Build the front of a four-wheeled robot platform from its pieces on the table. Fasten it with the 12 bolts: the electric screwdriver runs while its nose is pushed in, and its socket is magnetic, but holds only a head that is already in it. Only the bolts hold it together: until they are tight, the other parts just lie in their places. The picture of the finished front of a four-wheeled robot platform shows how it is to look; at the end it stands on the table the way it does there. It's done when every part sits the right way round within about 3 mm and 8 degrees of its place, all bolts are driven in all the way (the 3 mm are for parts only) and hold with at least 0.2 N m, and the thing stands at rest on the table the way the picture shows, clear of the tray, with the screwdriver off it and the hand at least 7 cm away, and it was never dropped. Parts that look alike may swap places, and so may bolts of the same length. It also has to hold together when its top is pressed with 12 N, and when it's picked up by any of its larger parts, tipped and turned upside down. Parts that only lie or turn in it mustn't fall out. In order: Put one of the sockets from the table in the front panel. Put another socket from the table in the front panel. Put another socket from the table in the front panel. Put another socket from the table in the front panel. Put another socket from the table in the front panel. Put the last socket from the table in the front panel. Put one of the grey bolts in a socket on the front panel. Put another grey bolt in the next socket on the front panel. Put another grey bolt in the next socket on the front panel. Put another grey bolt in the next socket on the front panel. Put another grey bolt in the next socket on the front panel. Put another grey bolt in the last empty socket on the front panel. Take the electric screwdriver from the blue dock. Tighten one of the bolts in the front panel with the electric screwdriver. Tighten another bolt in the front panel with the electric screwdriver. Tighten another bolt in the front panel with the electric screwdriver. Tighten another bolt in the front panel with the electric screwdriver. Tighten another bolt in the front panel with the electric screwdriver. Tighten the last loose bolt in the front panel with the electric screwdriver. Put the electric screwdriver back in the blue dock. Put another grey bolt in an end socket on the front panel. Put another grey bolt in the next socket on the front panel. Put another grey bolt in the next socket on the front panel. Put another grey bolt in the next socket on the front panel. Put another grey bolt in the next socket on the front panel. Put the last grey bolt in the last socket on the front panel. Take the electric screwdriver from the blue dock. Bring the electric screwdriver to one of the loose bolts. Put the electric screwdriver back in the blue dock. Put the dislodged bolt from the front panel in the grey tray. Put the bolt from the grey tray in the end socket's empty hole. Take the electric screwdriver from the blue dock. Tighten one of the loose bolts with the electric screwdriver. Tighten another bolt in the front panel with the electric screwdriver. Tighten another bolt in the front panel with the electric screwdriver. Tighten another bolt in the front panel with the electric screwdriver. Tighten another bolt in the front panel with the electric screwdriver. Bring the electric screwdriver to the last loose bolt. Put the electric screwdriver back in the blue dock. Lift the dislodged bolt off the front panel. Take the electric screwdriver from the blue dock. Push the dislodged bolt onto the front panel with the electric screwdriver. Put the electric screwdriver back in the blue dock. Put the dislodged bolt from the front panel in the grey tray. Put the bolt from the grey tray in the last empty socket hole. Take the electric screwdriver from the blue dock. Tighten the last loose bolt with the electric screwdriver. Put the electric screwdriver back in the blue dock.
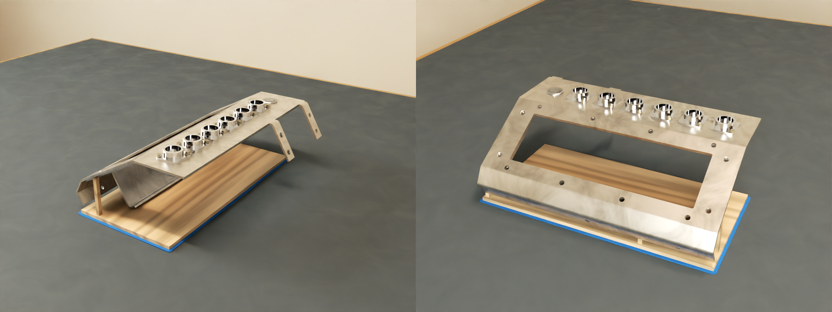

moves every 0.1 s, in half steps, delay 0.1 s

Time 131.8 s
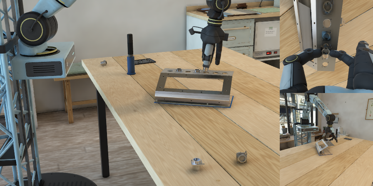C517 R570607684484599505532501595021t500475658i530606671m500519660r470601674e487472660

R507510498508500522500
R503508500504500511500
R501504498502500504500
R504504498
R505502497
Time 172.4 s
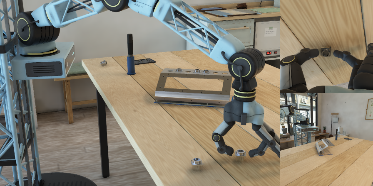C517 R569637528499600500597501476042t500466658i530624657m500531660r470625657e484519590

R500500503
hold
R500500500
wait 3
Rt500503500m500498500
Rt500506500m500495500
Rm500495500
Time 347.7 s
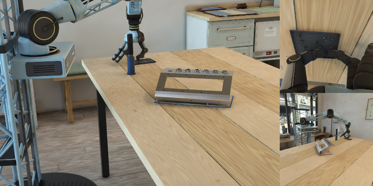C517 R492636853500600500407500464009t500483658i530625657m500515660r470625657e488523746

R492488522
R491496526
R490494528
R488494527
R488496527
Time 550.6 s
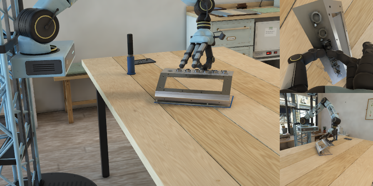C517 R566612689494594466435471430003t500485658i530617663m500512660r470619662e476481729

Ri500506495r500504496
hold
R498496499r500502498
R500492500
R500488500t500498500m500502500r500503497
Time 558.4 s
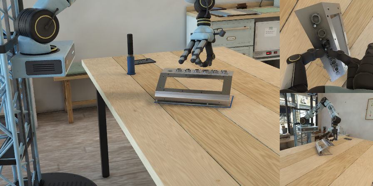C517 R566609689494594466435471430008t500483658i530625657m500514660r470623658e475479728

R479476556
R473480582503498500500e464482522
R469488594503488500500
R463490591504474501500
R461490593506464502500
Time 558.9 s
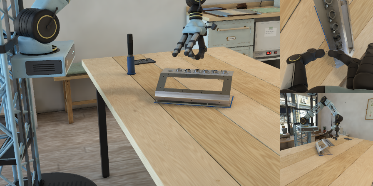C517 R559604707497595468439472426008t500483658i530625657m500515660r470623658e466475733

R461490593506458502500
R461490593506454502500
R461492593507448504500
R466494591506444505500
R468492591506442505500
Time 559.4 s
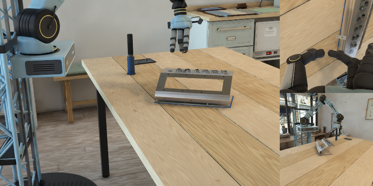C517 R549601733507596474478476406008t500483658i530625657m500515660r470623658e453466735

R466494594508440506500
R462496596506438508500
R461498593506434508500
R464496593505432509500
R464498590504432511500
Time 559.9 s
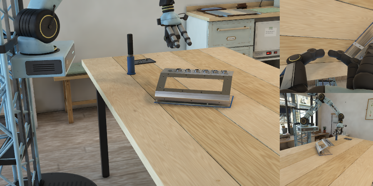C517 R539600759513598485537481409008t500483658i530625657m500515660r470623658e447461732

R464500593504432511500
R463500594504432511500
R461500593501432511500
R464500593499434510500
R467502595498434509500
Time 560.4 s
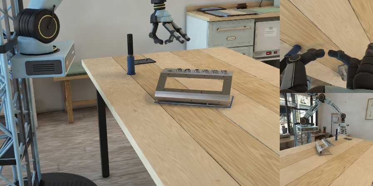C517 R529600784510599493586488450008t500483658i530625657m500515660r470623658e449461731

R467504595497434510500
R466510600495436509500
R468520598496440507500
R467528595495442506500
R468534588495446503500
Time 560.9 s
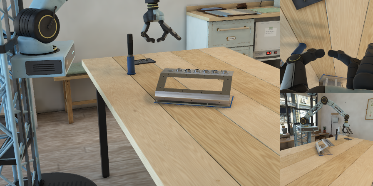C517 R520603810506600493600495508008t500483658i530625657m500515660r470623658e454470739

R467542587495450503500
R469546584495454503500
R470550582496458502500
R469550581497466500500
R469548578497476500500
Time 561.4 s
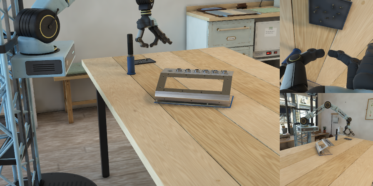C517 R511615833507599489586499551008t500483658i530625657m500515660r470623658e456486753

R469548581500488500500
R469550581
R469550578
R471552572
R481546554
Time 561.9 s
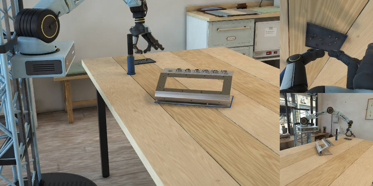C517 R503629854507599489582501557008t500483658i530625657m500515660r470623658e454506767

R489536532
R497518513
hold
R500500500
hold
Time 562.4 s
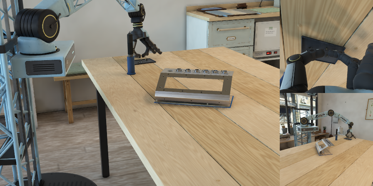C517 R500635861508599489582500557008t500483658i530625657m500515660r470623658e452516773

hold
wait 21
Rt500501500m500499500r500501499
R501506498t500502499i500498501m500498499
R501516498i500496503r500498501
R501518498i500494505r500498502
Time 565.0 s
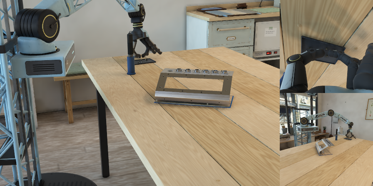C517 R500636861508599490582500557007t500484657i530624657m500514660r470623659e452516773

R501514498t500501500i500495504r500498502
R500508500t500500501i500504497m500500501r500504497
R500506500r500505496
R500504500i500505496r500505495
hold
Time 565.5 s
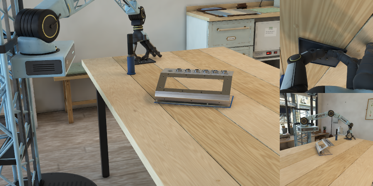C517 R501640861507599489582500557005t500485658i530624658m500513660r470621660e453519774

Rr500502498
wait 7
Rt500503500m500497500
Rt500505500m500495500
hold
Rt500505500m500496500
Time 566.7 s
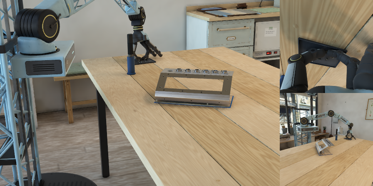C517 R501640861508599490582500557001t500486658i530625657m500511660r470625657e453519774

Rt500500499i500499501m500498498r500498501
Ri500497503m500498498r500495504
Ri500496504r500493505
Ri500496504r500496504
Rr500496503
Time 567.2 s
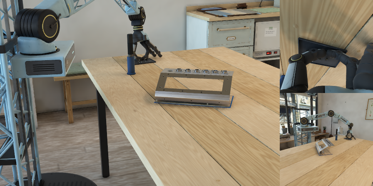C517 R501640861508599490582500557000t500487658i530623659m500510660r470620660e453519774

Ri500498502r500496503
Rr500496503
hold
hold
Rr500499501
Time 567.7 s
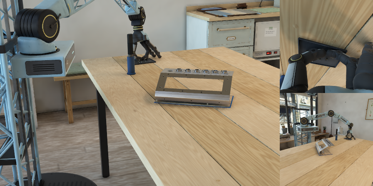C517 R501640861508599490582500557000t500487658i530619662m500510660r470615664e453519774

hold
R498494499
R500486497502502501500
R510482485518510507500
R521482468535520511500
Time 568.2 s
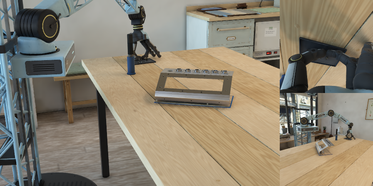C517 R501638861507599492583499556000t500487657i530618663m500510660r470614665e453517773

R530486455544526513500
R527492452548528511500
R525502458535520508500
R521504463519510505500
R512508479509504502500
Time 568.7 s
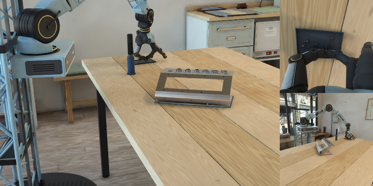C517 R507636851500597525592491537000t500487657i530618663m500509659r470614665e466497754

R506508490
R502506494t500501500
hold
hold
hold
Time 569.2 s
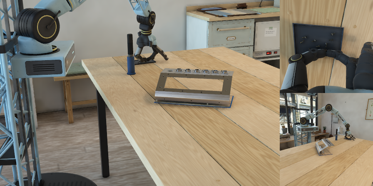C517 R508638849500596527593490536000t500487657i530618663m500509659r470614665e470497750

hold
hold
hold
hold
R500498500m500498499r500499500
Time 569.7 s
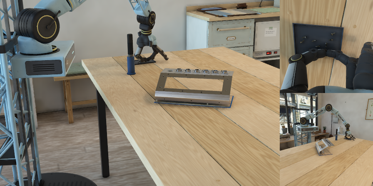C517 R508638849500596527593490536000t500487657i530618663m500509659r470614665e470497750

R500492500i500500499r500498501e505498494
R499486502i500499500r500498501
R500480503r500498501
R498482506
R498488506r500499501
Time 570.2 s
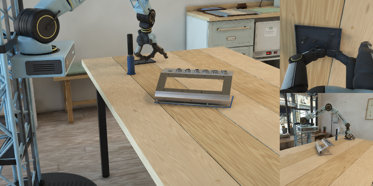C517 R508635849500596527593490536000t500487658i530612667m500509659r470611667e470495749

R498496506i500505496
R499498504
Rr500499501
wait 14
Rt500501499
hold
hold
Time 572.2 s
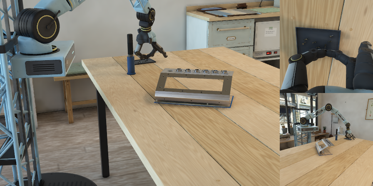C517 R508634851500596527593490536000t500487657i530612667m500509659r470610668e469495750

hold
hold
hold
hold
hold
hold
Rt500501500
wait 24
R502492491
R508480475
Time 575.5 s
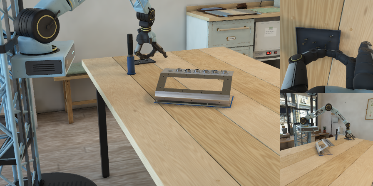C517 R508634850500596527593490536000t500488657i530612667m500509659r470610668e469495750

R514466455500502500500
R522456430500508500500
R525456414500518500500
R527456408498534499500
R526458407497548497500
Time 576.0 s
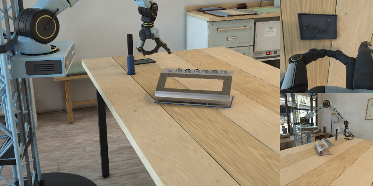C517 R513624834503596527596490526000t500488657i530612667m500509659r470610668e469484740

R525458408497556497500
R526460407498562496500
R527464405495568496500
R524468403494574495500
R527472402494578495500
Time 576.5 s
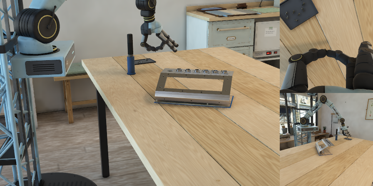C517 R521614808519596519595487470000t500488657i530612667m500509659r470610668e453466735

R530474402493582496500
R532480402491584498500
R531484404491586498500
R532486402491588498500
R532488402490586499500
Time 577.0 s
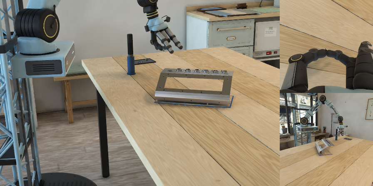C517 R529608781527596496546483413000t500488657i530612667m500509659r470610668e436463743

R532490402489586501500
R535488402490584502500
R535488402490582502500e532534521
R538490401493578502500
R538494399495574503500
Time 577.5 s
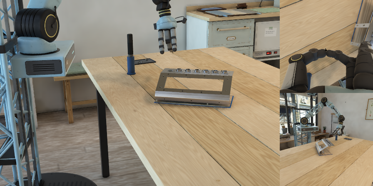C517 R538605754512595473472477407000t500488657i530612667m500509659r470610668e437470751

R535496399495568506500
R535496399496562505500
R533498398497556503500
R532498396497550503500
R531498398499536504500
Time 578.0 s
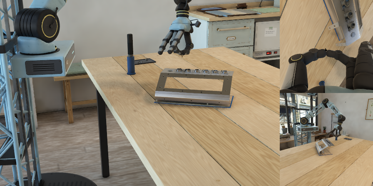C517 R547604727491595469425473439000t500488657i530612667m500509659r470610668e452478749

R532496399499518502500
R529500399
R528508404500500500500
R526514420
R517520449
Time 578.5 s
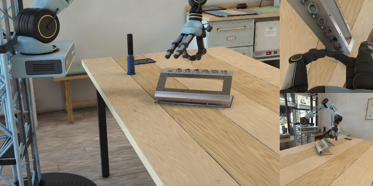C517 R556605700485594470419471449000t500488657i530612667m500509659r470610668e466480740

R508518475
hold
hold
hold
hold
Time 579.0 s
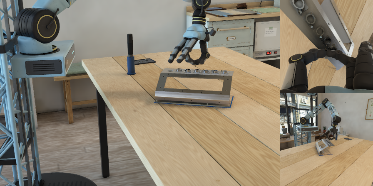C517 R557608695486594470419472449000t500488657i530612667m500509659r470610668e470482737

hold
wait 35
R497504495
R494510492
R495512491
R495512493
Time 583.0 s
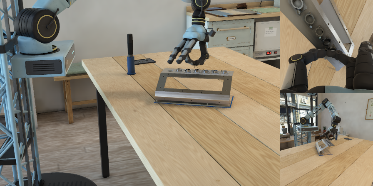C517 R557609694486594470419472449000t500488657i530612667m500509659r470610668e470482737

R497510495
R498506496
hold
hold
hold
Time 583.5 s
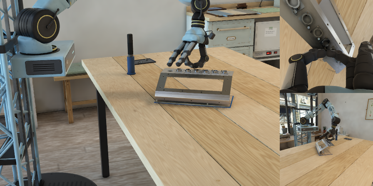C517 R556611693486594470419472449000t500488657i530612667m500509659r470610668e471483737

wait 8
R500502500
R500504500
R500504497
R500502497
R501504498
hold
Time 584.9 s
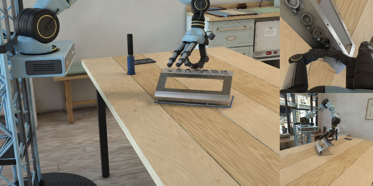C517 R556611693486594470419472449000t500488657i530612667m500509659r470610668e471483737

R500504500m500498500
hold
hold
hold
hold
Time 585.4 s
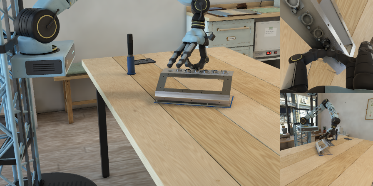C517 R556612693486594470419471449000t500488657i530612667m500508659r470610668e472484737

hold
hold
hold
R500500500
R500502500
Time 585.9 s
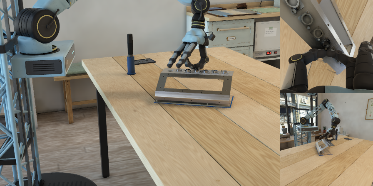C517 R556612693486594470419472449000t500488657i530612667m500508659r470610668e472484737

R501504498
hold
Ri500505496
Rt500500499i500509493m500501500r500505497
Rt500498500i500507494m500503500r500511492
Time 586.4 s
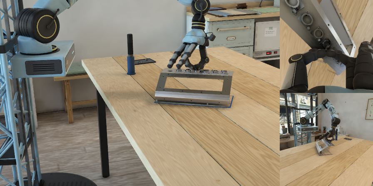C517 R556613693486594470419472449000t500488657i530612667m500508659r470611668e472484737

Rt500497501i500506495m500505501r500513490
Rt500497501i500506494
Ri500507494
Rt500499500r500502498
R498498499
